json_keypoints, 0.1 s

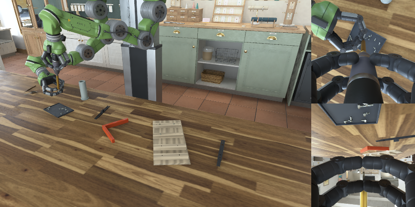R 523 -162 106, 23 85 -48, -97 26 0, 0, tips 18 -7 129, 18 6 129, -18 6 129, -18 -6 129. L 538 -116 256, -11 -29 -95, -25 93 -26, 12, tips 18 15 130, 18 -13 130, -18 -11 131, -18 11 130. Base. Camera 1277 779 589, -80 -39 -46, -43 90 -1
{"right": {"points": [495.9, -263.9, 163.5, 532.6, -164.8, 105.8, 513.2, -159.7, 105.8], "thumb": [18.4, -6.6, 129.0], "index": [18.4, 6.1, 128.7], "middle": [-18.4, 6.2, 128.9], "ring": [-18.4, -6.1, 128.8]}, "left": {"points": [551.6, -80.3, 369.8, 534.3, -100.7, 251.7, 542.1, -130.5, 260.0], "thumb": [18.0, 14.7, 130.2], "index": [18.4, -13.1, 130.2], "middle": [-18.4, -11.3, 130.6], "ring": [-18.4, 11.4, 130.2]}, "base": [0.0, 0.0, 0.000]}

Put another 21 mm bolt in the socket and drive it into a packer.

{"right": {"points": [494.6, -264.9, 161.7, 531.4, -165.8, 103.9, 512.0, -160.7, 103.9], "thumb": [18.4, -3.6, 128.9], "index": [18.4, 2.1, 126.7], "middle": [-18.4, 3.1, 127.7], "ring": [-18.4, -3.3, 127.3]}, "left": {"points": [551.6, -80.0, 370.8, 535.6, -106.1, 254.3, 540.6, -124.7, 259.5], "thumb": [17.9, 8.9, 126.3], "index": [19.4, -5.1, 126.2], "middle": [-17.4, -5.3, 126.9], "ring": [-17.4, 4.9, 126.5]}, "base": [0.1, 0.0, 0.000]}
